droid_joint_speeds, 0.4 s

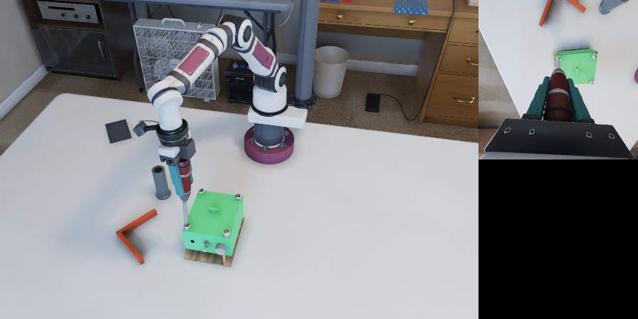R joints 16 34 66 -24 94 -125, 465 -116 1023, 4 6 -100, -98 18 -3, 34. Camera 1150 214 1787, -71 -20 -68, -24 97 -3

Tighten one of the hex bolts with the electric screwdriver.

[0.00, 0.01, 0.02, 0.02, -0.04, 0.01, 0.70]
